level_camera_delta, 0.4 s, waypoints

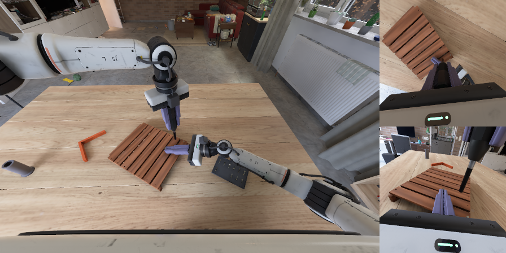R -101 526 297, -93 33 17, 18 0 98, 2. L -67 380 331, 1 100 0, 82 -1 57, 29. Base. Head 0 50. Camera 579, 0 77 64, 100 0 0

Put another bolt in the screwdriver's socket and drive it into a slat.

R503472499504500522498 L461486466499500500471 B500500500
